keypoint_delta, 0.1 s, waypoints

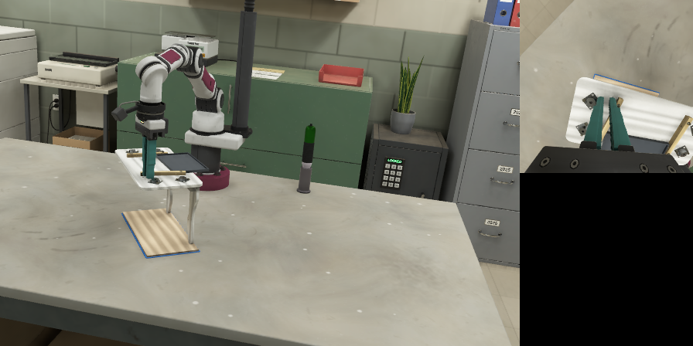R -230 462 1307, -1 100 1, -59 -1 81, 10. Camera 669, 3 32 95, 100 -9 0

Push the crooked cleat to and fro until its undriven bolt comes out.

R500488500503500496497500504
